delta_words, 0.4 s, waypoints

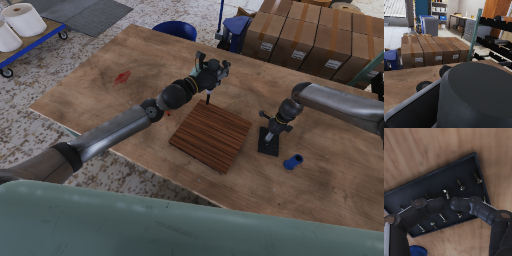R 382 753 408, 0 100 1, 59 0 81, 5, tips 0 -12 129, 23 102 130, 0 10 131, -23 103 129. L 117 398 507, 74 0 67, 67 -2 -74, 0, tips 0 -2 138, 23 31 54, 0 16 79, -23 34 49. Base. Camera 768, 0 86 52, 100 0 0

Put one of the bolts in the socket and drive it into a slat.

R down 7 tipaway 0 close 1t500500500i500500500m500500500r500500501 L right 0 tipaway 0t500485492i500459466m500473441r500453470 B500500500
